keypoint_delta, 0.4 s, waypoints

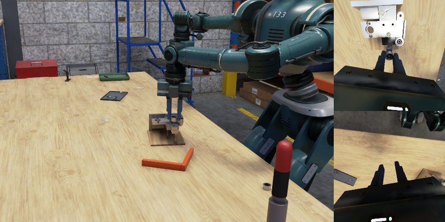R 63 323 1570, 0 100 0, 61 0 -79, 30. L 30 407 1200, -1 100 1, 99 1 -13, 21. Base. Camera 1267, 0 31 95, 100 -1 0

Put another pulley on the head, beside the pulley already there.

R500500500500500500499500499 L500504500480500502520501497 B500500500
